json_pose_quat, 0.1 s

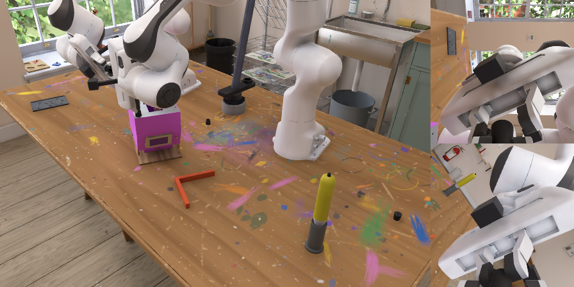R 544 -12 331, 0 100 0, 50 0 87, 36. L 543 16 331, -1 -100 -5, 0 -5 100, 16. Camera 1031 974 735, -58 -61 -54, -73 69 0
{"right": {"position": [0.544, -0.012, 0.331], "rotation": [0.183, -0.183, -0.683, -0.684], "gripper": 0.036}, "left": {"position": [0.543, 0.016, 0.331], "rotation": [0.688, 0.726, -0.002, -0.006], "gripper": 0.016}}

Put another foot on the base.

{"right": {"position": [0.545, -0.013, 0.330]}, "left": {"rotation": [0.688, 0.725, -0.002, -0.005], "gripper": 0.000}}
